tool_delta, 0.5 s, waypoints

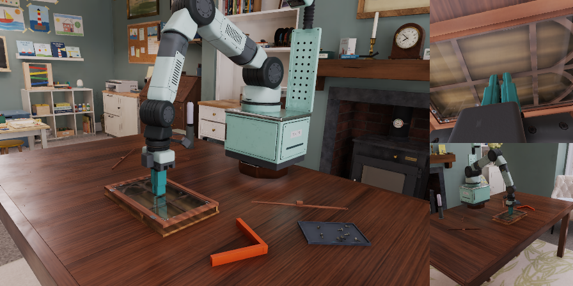R -152 349 809, 0 100 0, -70 0 72, 7. Camera 395, 1 25 97, 100 -3 0

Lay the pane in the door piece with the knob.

R500502502500500500493
